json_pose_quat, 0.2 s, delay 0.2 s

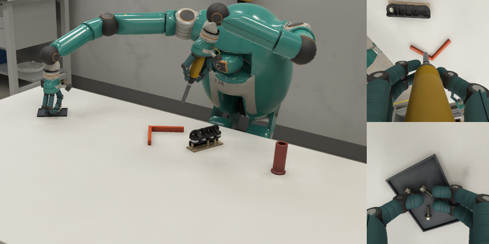R 528 -583 7, -7 -2 -100, 98 19 -7, 11, tips 0 -14 129, 12 13 131, -12 14 131. L 511 -8 253, -6 -34 -94, 88 -46 11, 22, tips 0 20 145, 12 -19 146, -12 -19 146. Base. Camera 2035 654 772, -84 -38 -38, -43 90 5
{"right": {"position": [0.528, -0.583, 0.007], "rotation": [0.020, -0.635, -0.772, 0.027], "gripper": 0.011, "thumb": [0.000, -0.014, 0.129], "index": [0.012, 0.013, 0.131], "middle": [-0.012, 0.014, 0.131]}, "left": {"position": [0.511, -0.008, 0.253], "rotation": [0.133, 0.846, 0.504, -0.112], "gripper": 0.022, "thumb": [0.000, 0.020, 0.145], "index": [0.012, -0.019, 0.146], "middle": [-0.012, -0.019, 0.146]}, "base": [0.000, 0.000, 0.000]}

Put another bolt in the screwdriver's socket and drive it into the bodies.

{"right": {"position": [0.528, -0.583, 0.005], "rotation": [0.024, -0.638, -0.769, 0.028], "gripper": 0.002, "thumb": [0.000, -0.010, 0.129], "index": [0.012, 0.008, 0.131], "middle": [-0.012, 0.008, 0.131]}, "left": {"position": [0.511, -0.007, 0.254], "gripper": 0.007, "thumb": [0.000, 0.002, 0.138], "index": [0.012, -0.006, 0.142], "middle": [-0.012, -0.004, 0.140]}}
